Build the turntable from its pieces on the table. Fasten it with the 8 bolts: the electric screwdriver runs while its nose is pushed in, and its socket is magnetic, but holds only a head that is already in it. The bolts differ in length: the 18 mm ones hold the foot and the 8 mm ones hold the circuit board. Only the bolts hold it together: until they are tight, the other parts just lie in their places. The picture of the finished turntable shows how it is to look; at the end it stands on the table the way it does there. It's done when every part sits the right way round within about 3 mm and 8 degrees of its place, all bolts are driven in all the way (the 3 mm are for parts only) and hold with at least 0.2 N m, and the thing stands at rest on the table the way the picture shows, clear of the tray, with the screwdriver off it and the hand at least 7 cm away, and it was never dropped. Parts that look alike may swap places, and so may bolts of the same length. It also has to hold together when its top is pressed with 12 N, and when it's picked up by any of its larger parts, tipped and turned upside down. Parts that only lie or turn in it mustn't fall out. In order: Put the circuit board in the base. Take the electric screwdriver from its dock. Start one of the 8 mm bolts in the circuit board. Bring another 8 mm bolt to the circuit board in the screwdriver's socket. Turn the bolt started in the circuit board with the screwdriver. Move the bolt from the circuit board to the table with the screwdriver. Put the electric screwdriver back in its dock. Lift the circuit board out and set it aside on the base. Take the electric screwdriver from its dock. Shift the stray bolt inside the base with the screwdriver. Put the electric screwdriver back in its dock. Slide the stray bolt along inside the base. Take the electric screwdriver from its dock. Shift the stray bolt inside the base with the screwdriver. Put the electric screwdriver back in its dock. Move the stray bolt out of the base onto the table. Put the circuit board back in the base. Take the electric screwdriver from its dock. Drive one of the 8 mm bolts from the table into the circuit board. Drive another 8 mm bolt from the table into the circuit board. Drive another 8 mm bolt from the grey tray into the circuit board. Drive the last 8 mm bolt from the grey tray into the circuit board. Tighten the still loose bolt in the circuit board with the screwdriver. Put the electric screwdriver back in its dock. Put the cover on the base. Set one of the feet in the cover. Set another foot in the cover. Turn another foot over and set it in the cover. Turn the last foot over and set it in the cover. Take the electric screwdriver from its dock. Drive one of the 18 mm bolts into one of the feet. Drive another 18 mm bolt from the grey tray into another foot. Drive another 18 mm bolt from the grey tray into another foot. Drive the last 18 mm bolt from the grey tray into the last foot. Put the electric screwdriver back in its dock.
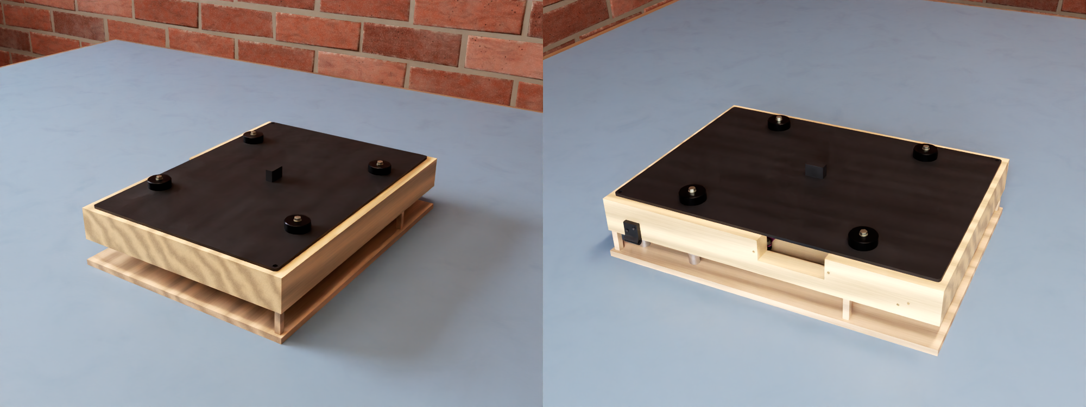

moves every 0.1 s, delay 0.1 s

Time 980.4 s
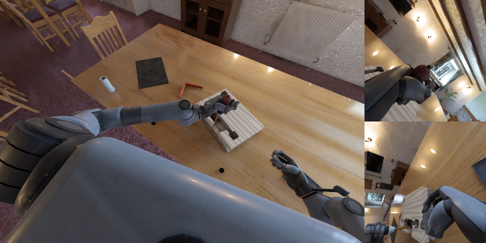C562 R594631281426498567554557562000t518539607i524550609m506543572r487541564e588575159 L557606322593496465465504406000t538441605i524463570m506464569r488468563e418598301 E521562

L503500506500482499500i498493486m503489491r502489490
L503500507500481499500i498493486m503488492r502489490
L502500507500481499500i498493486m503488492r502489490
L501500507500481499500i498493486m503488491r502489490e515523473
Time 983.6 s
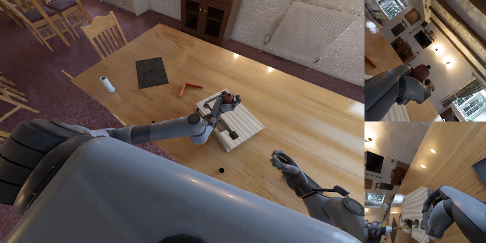C562 R594631281426498567554557562000t518539607i524550609m506543572r487541564e588575159 L559603327600495506507504400000t538441605i524463570m506464569r488467563e425608290 E521562

L498499494500519501500i498493487m503489491r502489489
L497500494500519501500i498493487m503488491r502489489
L496500494501519501500i498493487m503488492r502489489
L496499494501518501500i498493487m503488492r502489489
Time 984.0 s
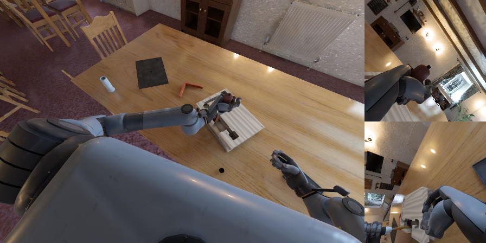C562 R594631281426498567554557562000t518539607i524550609m506543572r487541564e588575159 L558603323597495478478504403000t538441605i524463570m506464569r488467563e419600298 E521562

L496498495500518501500i498493486m503489491r502489489
L495499495500519501500i498493486m503489491r502489489
L495500495501519501500i498493487m503489491r502489489
L496500495501518501500i498493487m503489491r502489490
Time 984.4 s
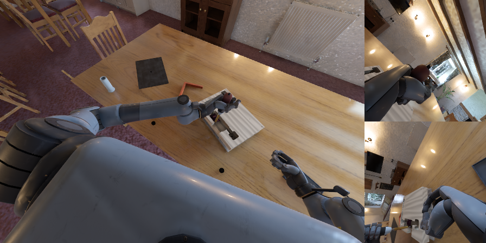C562 R594631281426498567554557562000t518539607i524550609m506543572r487541564e588575159 L556603319588495452452504412000t538441605i524463570m506464569r488467563e417596302 E521562

L496500496500518501500i498493487m503488492r502489490
L496499496500518500500i498493487m503488492r502489489e507498508
L495499496501519500500i498493487m503489491r502489489
L495500496501519501500i498493486m503489491r502489489
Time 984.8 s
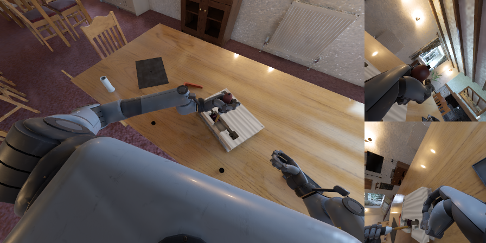C562 R594631281426498567554557562000t518539607i524550609m506543572r487541564e588575159 L553603317571495430430504429000t538441605i524463570m506464569r488467563e420596304 E521562

L494500497501518501500i498493486m503489491r502489489
L493499497501518500500i498493487m503489491r502489489
L494498498501519500500i498493487m503489491r502489489
L494499498501519501500i498493487m503488492r502489489
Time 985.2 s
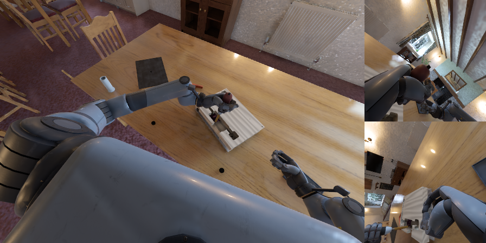C562 R594631281426498567554557562000t518539607i524550609m506543572r487541564e588575159 L550603315548496413413504451000t538441605i524463570m506464569r488467563e426595309 E521562

L495500498501518501500i498493487m503488492r502489489
L496500497501518502500i498493487m503489492r502489489
L499499496501517504500i498493486m503489491r502489489e522489517
L502500495502517506500i498493486m503489491r502489489
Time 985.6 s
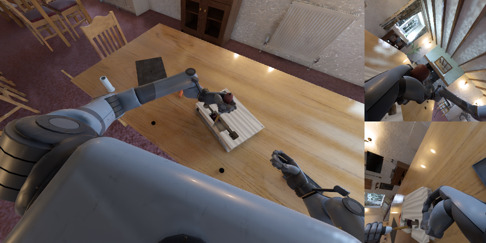C562 R594631281426498567554557562000t518539607i524550609m506543572r487541564e588575159 L548603313524497403403501476000t538441605i524463570m506464569r488467563e435592315 E521562

L505501494503516508500i498493487m503489491r502489489
L508500493504515509500i498493487m503489491r502489489
L508500492505515510500i498493487m503489491r502489489
L507501492505514509500i498493487m503488491r502489489
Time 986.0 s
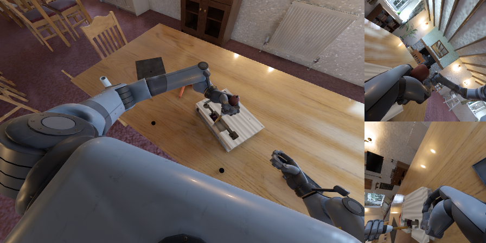C562 R594631281426498567554557562000t518539607i524550609m506543572r487541564e588575159 L550604310499502400401488500000t538441605i524463570m506464569r488467563e446587321 E521562

L506501494504510506500i498493487m503488492r502489489
L503500496503506504500i498493487m503488492r502489489
L501499498i498493487m503489491r502489489
Li498493487m503489491r502489489
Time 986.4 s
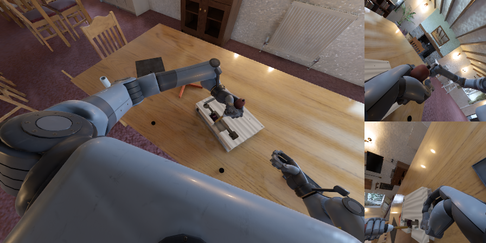C562 R594631281426498567554557562000t518539607i524550609m506543572r487541564e588575159 L551604308489505401402481510000t538441605i524463570m506464569r488467563e452584323 E521562

Li498493487m503489491r502489489
Li498493487m503489491r502489489
Li498493487m503489491r502489489
Li498493487m503488492r502489489
L499501500i498493487m503488492r502489489
L499503501i498493487m503489491r502489489
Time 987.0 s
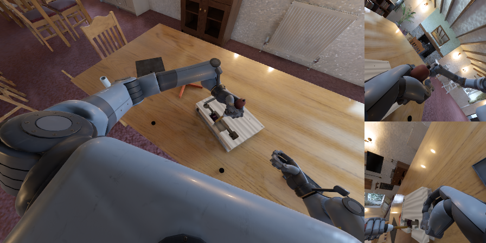C562 R594631281426498567554557562000t518539607i524550609m506543572r487541564e588575159 L551604308489505401402481510000t538441605i524463570m506464569r488467563e452584323 E521562

L499504501501501499500i498493486m503489491r502489489
L499504501i498493486m503489491r502489489
L499504500501500500500i498493487m503489491r502489489
L499504500i498493487m503488491r502489489
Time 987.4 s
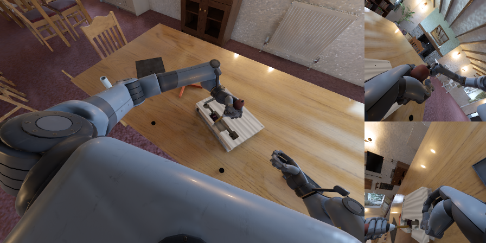C562 R594631281426498567554557562000t518539607i524550609m506543572r487541564e588575159 L551607309488506401402482510000t538441605i524463570m506464569r488467563e453585323 E521562

L499503500i498493487m503488492r502489489
L499503499i498493487m503488492r502489489
L499502499i498493487m503489491r502489489
L498501500i498493487m503489491r502489489
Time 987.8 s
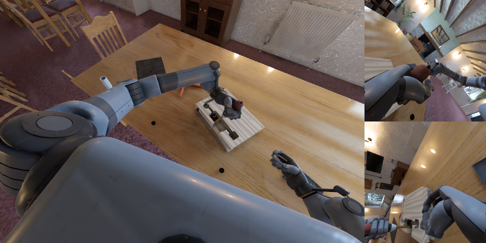C562 R594631281426498567554557562000t518539607i524550609m506543572r487541564e588575159 L551608309488506401402482510000t538441605i524463570m506464569r488467563e453585322 E521562

L497501501i498493487m503489491r502489489
L497501501i498493487m503489491r502489489
L498501502i498493487m503489491r502489489
L499500502i498493487m503488491r502489489
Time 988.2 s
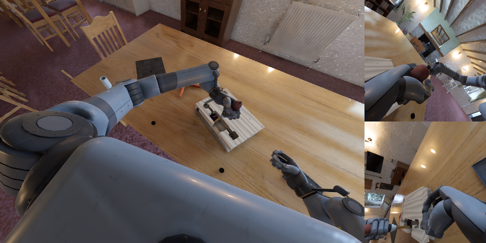C562 R594631281426498567554557562000t518539607i524550609m506543572r487541564e588575159 L550608309488506401402482510000t538441605i524463570m506464569r488467563e452585322 E521562

L494499504499500497500i498493487m503488492r502489489e498500500
L488498507496500492500i498493487m503488492r502489489
L486498509495500490500i498493487m503489491r502489489
L486498509494500491500i498493487m503489491r502489489
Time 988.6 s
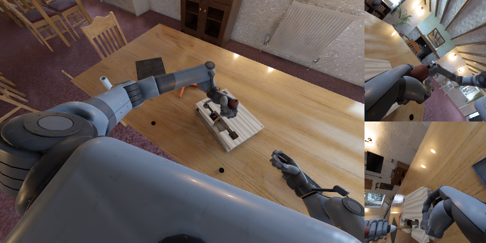C562 R594631281426498567554557562000t518539607i524550609m506543572r487541564e588575159 L546607311489502401401492511000t538441605i524463570m506464569r488467563e451587321 E521562

L488498508495500492500i498493487m503489491r502489489
L490499507496500493500i498493487m503489491r502489489
L493500505497500495500i498493487m503489491r502489489
Li498493487m503489491r502489489
